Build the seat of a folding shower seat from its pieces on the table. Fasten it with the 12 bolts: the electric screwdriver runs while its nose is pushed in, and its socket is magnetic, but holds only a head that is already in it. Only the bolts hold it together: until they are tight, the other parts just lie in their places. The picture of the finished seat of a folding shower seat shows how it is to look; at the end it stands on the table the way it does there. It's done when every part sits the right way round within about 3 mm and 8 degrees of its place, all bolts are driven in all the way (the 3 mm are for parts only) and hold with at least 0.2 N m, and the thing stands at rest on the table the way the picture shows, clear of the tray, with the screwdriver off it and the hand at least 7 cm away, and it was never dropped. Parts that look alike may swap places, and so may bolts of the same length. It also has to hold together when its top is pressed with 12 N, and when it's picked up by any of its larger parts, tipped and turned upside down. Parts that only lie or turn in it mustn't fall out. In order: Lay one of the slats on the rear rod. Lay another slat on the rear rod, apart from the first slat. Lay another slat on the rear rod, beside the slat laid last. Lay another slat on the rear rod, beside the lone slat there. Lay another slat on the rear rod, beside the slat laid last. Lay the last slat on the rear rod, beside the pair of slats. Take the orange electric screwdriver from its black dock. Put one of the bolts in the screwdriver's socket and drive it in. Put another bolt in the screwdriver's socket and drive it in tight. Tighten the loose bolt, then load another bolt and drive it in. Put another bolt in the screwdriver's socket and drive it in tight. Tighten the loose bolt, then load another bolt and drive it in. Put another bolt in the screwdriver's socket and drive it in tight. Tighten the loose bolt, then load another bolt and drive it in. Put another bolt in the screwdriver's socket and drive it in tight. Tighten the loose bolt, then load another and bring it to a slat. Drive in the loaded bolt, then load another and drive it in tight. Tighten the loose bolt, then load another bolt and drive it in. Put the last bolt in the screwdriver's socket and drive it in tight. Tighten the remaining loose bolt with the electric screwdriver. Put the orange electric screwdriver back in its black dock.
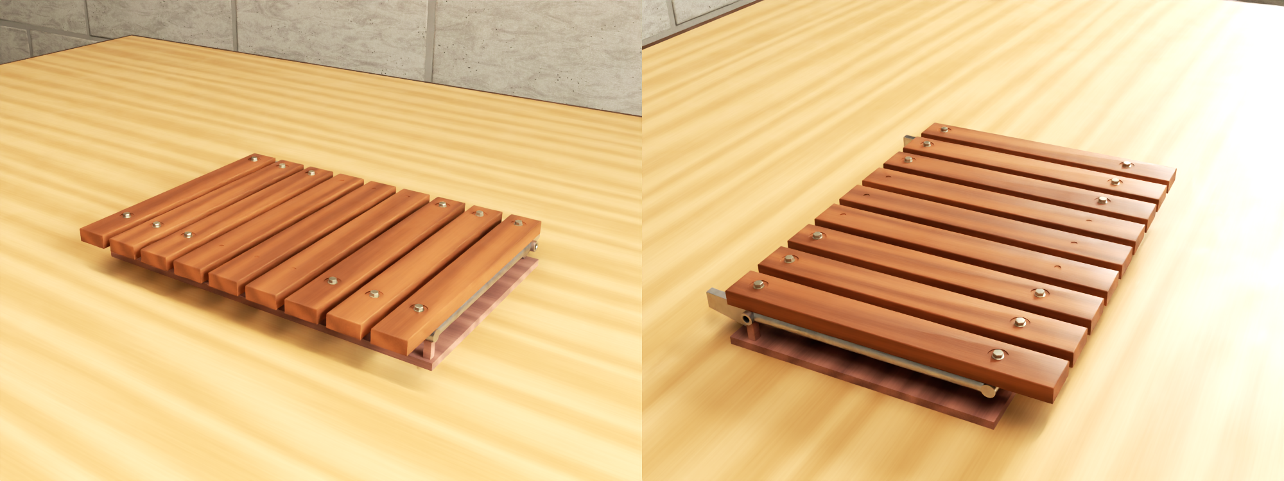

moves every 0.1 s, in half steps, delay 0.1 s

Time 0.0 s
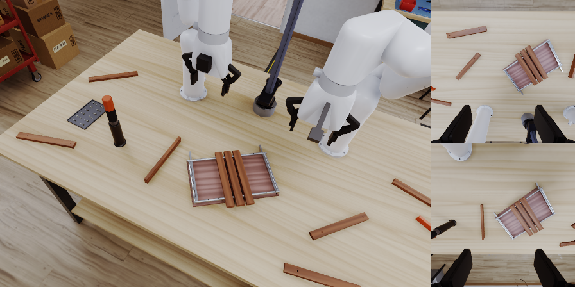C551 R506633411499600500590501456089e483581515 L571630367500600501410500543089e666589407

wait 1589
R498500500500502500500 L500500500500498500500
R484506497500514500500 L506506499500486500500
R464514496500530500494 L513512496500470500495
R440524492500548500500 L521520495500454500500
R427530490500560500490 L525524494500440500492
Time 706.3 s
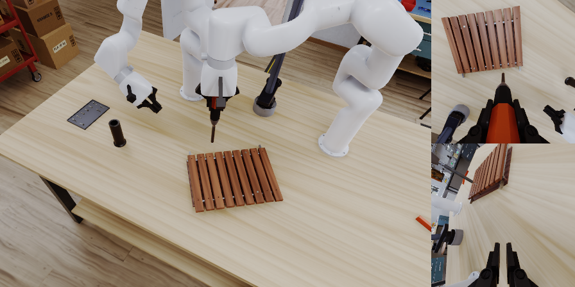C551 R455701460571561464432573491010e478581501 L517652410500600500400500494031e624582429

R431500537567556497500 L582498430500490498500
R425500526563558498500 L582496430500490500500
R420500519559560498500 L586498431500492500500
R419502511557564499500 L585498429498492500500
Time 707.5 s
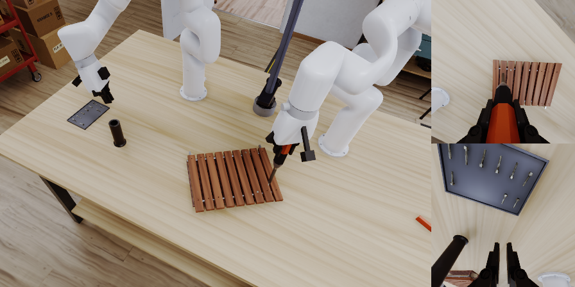C551 R403701466527595485532507595007e472583494 L562655373500600501403501478031e644580438

R458524499519542507500
R479536503512522504500
R492538499504508503500
R500528498
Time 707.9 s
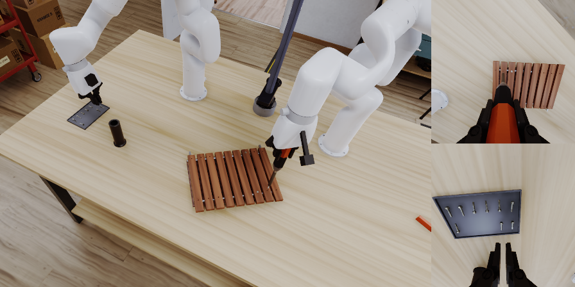C551 R395706466519598491555497583008e467586489 L562657373501600501403501478031e644580438

hold
R498500500
hold
hold
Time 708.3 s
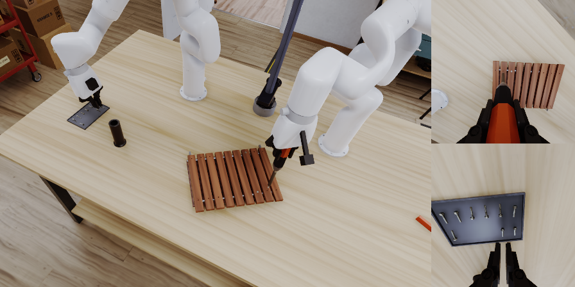C551 R395709466519598491555497583008e467586489 L561657373501600501403501478031e644580438

hold
hold
hold
hold
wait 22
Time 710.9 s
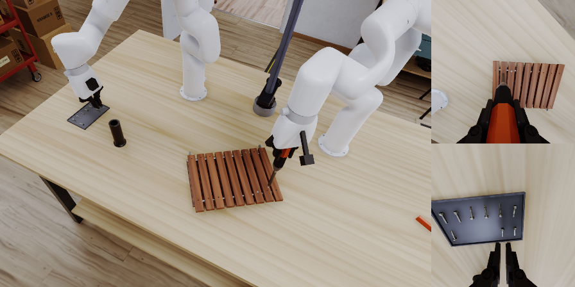C551 R395709466519598491555497583008e467586489 L561657373501600501403501478031e644580438

hold
hold
hold
hold
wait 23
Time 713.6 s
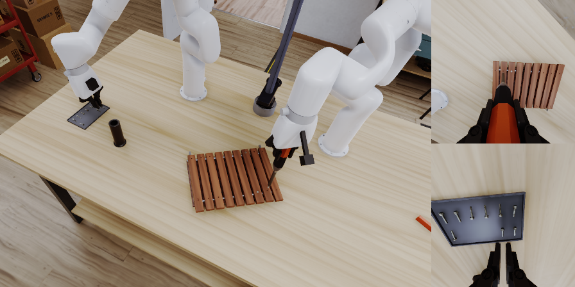C551 R395709466519598491555497583008e467586489 L561657373501600501403501478031e644580438

hold
hold
hold
hold
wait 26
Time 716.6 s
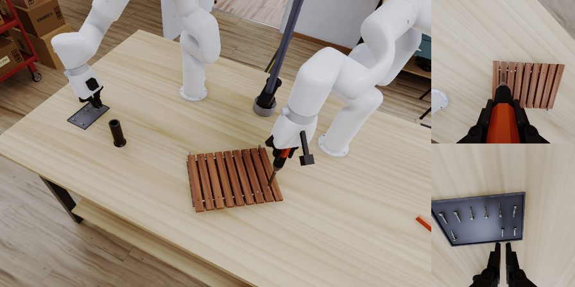C551 R395709466519598491555497583008e467586489 L561657373501600501403501478031e644580438

hold
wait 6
L500500500
L498502500
L500506498
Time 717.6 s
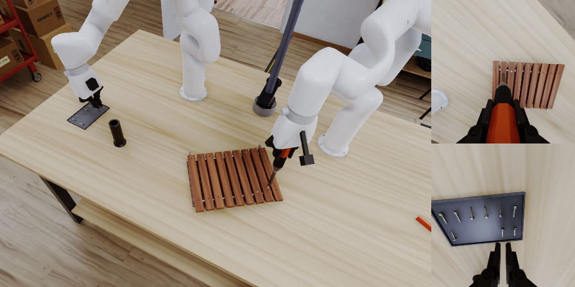C551 R395709466519598491555497583008e467586489 L561658373501600501403501478031e644580438

L500506498
L500504498
L500504500
L500504500
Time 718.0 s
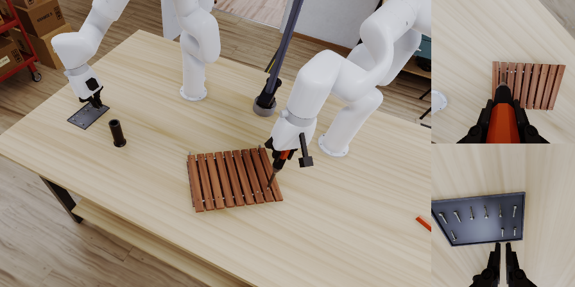C551 R395709466519598491555497583008e467586489 L561659373501600501403501478031e644580438

L500506500
L498504498
L500506498
L500504498
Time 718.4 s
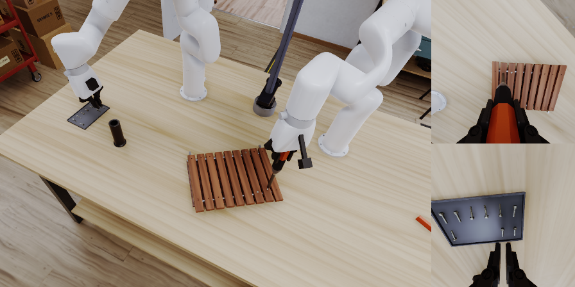C551 R395709466519598491555497583008e467586489 L561661373501600501403501478031e644580437

L500504498
L500504500
L500504500
hold
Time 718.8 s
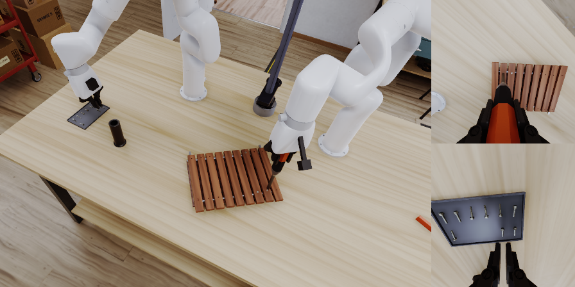C551 R395709466519598491555497583008e467586489 L561662372501600501403501478031e643580437

hold
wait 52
L500500500
L500502500
L500504500
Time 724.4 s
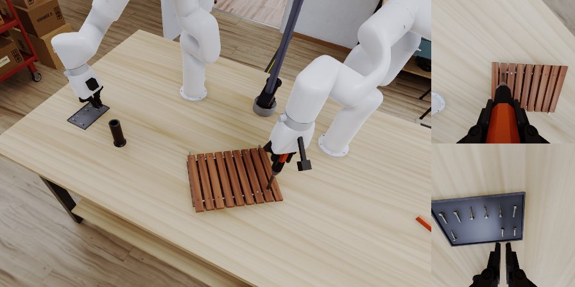C551 R395709466519598491555497583008e467586489 L561662372501600501403501478031e643580437

L500504498
L500504498
L500504500
L500504500
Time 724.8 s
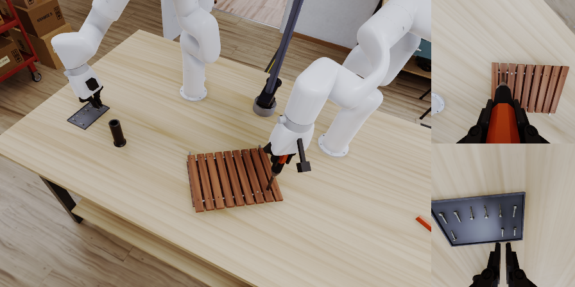C551 R395709466519598491555497583008e467586489 L561664372501600501403501478031e643580437

L500504500
L500504500
L502504500
hold
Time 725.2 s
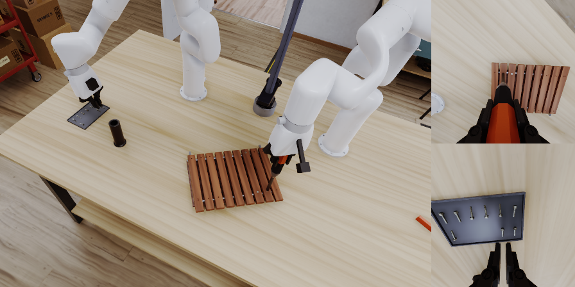C551 R395709466519598491555497583008e467586489 L561664372501600501403501478031e643580437

hold
hold
hold
hold
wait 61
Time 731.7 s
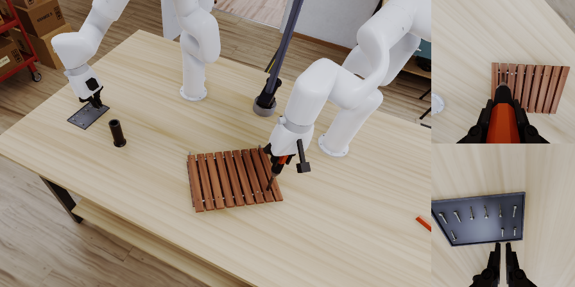C551 R395709466519598491555497583008e467586489 L561664372501600501403501478031e643580437

hold
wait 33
L502508500
L502514502
L504516503
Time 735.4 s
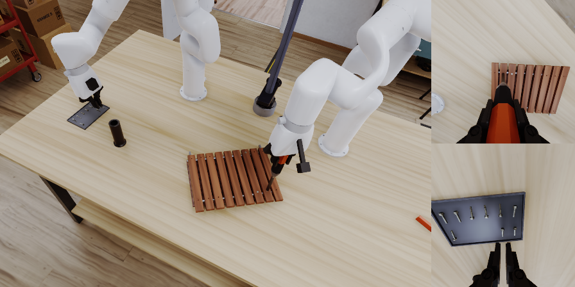C551 R395709466519598491555497583008e467586489 L561664372501600501403501478031e643580437

L504514503
hold
L502512502
hold
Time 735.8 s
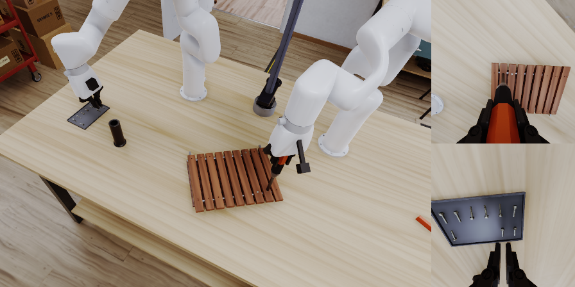C551 R395709466519598491555497583008e467586489 L561665372500600501403501478031e643580437

L502514502
R500506500502500500500
R502520500503498505500
R504528499503496507500
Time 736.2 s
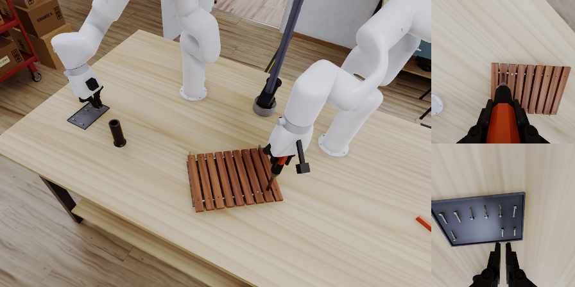C551 R395709466519598491555497583008e467586489 L561665372501600501403501477031e643580437

R504526499503496505500 L502512500
R500514498
R500512500 L502512500
R500510500500500502500
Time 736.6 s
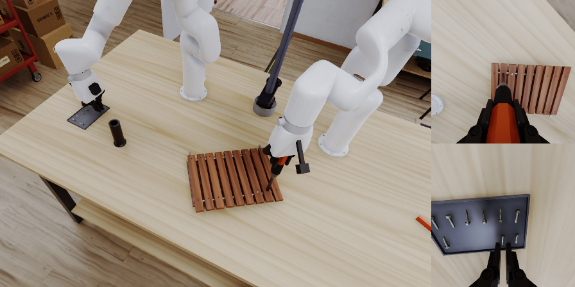C551 R396714466516598493553497584008e466587487 L561665372501600501403501478031e643580437

R502510500
R502508500
R502508500 L502506500
R502506500 L502500500
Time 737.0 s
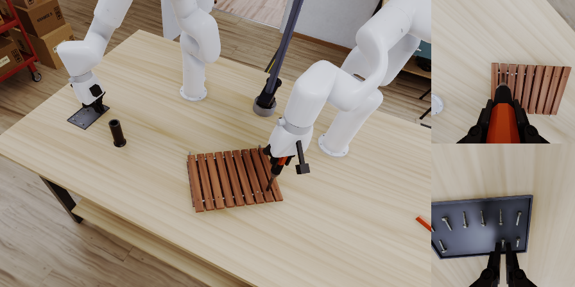C551 R396716466516599493553497584008e465588486 L561666372501600501403501478031e643580437

R500504500 L500496500
R500504500500500500492 L500494500
L500492500
L500490500
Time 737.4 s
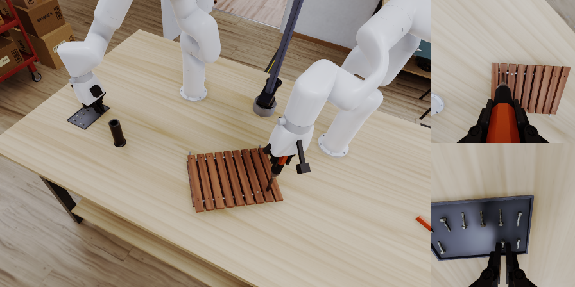C551 R396716466515599493554498584007e465588486 L561665372501600501403501478031e643580437

L498490498
hold
L500498500
hold
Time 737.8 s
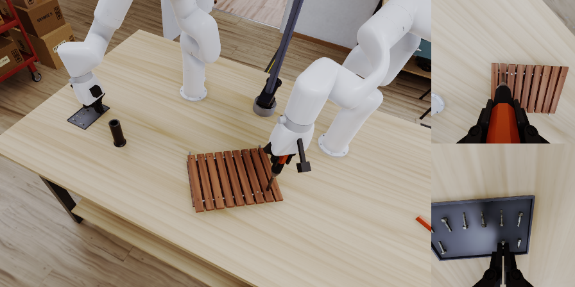C551 R396716465515599493554498584002e465588486 L561664372501600501403501478031e643580437

hold
hold
hold
hold
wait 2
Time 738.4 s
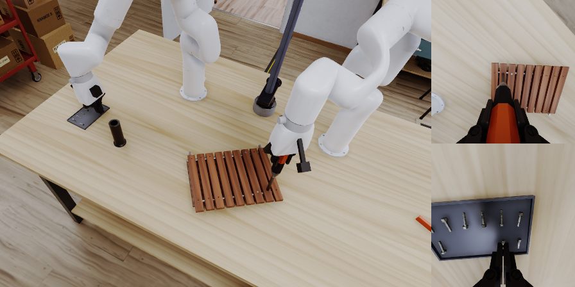C551 R396716465515599493554498584001e465588486 L561664372501600501403501478031e643580437

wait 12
R504494503 L497494504
R504476503 L490488513500502500500
R504458499498494500500 L473480526
R514456498492482497500 L450480545498506500500
R538470502485466493500 L429480559500508500500
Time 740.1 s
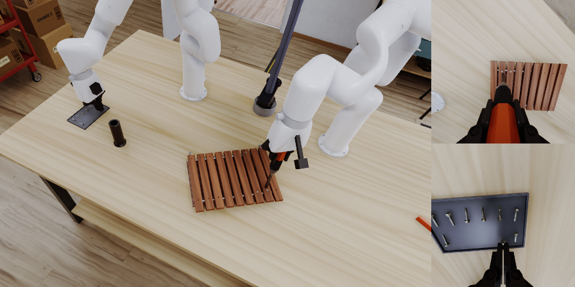C551 R397710465515599493551499586001e469585490 L557661376500600501402500479031e642580437

R564484504473446490500 L415480573500510500500
R579492501465432488500 L415476573500508500500
R587496502461426490500 L414478577500510500500
R587494502459426491500 L417478575500510500500
